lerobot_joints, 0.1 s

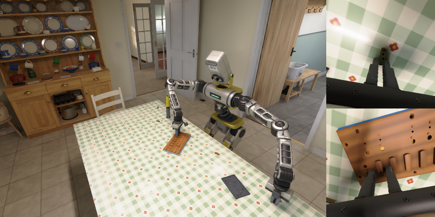R joints 105 24 -128 104 -83 57 -45, 410 -103 32, 1 -1 -100, 87 49 0, 23. L joints 68 79 -89 48 -79 72 155, 341 675 14, 0 0 -100, -13 99 0, 11. Torso joints 344. Base. Camera 1138 885 936, -46 -76 -47, -84 54 -5
{"right_j1.pos": 105.0, "right_j2.pos": 23.5, "right_j3.pos": -128.1, "right_j4.pos": 104.3, "right_j5.pos": -83.4, "right_j6.pos": 56.6, "right_j7.pos": -44.7, "right_grip.pos": 21, "left_j1.pos": 67.7, "left_j2.pos": 78.9, "left_j3.pos": -89.1, "left_j4.pos": 48.3, "left_j5.pos": -79.0, "left_j6.pos": 71.6, "left_j7.pos": 155.0, "left_grip.pos": 10, "t1.pos": 344.5, "forward.pos": 0.0, "left.pos": 0.0, "turn_left.pos": 0.0}

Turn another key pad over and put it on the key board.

{"right_j1.pos": 104.9, "right_j2.pos": 23.5, "right_j3.pos": -128.2, "right_j4.pos": 104.3, "right_j5.pos": -83.6, "right_j6.pos": 56.4, "right_j7.pos": -44.6, "right_grip.pos": 24, "left_j1.pos": 67.8, "left_j2.pos": 79.0, "left_j3.pos": -89.1, "left_j4.pos": 48.4, "left_j5.pos": -79.0, "left_j6.pos": 71.6, "left_j7.pos": 155.0, "left_grip.pos": 0, "t1.pos": 344.4, "forward.pos": -0.1, "left.pos": 0.0, "turn_left.pos": 0.0}
